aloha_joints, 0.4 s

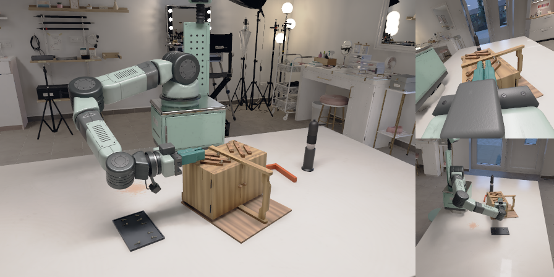R joints 76 98 67 91 -2 79 -111, 391 -91 192, -10 99 3, 99 10 -4, 6. Camera 1160 -374 549, -87 35 -35, 37 93 2
[1.329, 1.706, 1.170, 1.586, -0.033, 1.382, -1.944, 0.07]

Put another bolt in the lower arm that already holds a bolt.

[1.327, 1.712, 1.165, 1.578, -0.037, 1.384, -1.950, 0.00]
